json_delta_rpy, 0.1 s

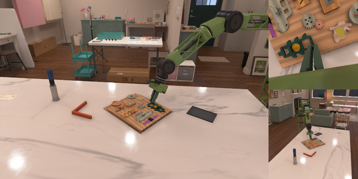R 1239 -21 21, 40 10 -91, 25 -97 0, 6. Base. Camera 1682 812 593, -32 -83 -45, -93 36 0

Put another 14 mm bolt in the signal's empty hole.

{"arm": {"grip": 0.00}}
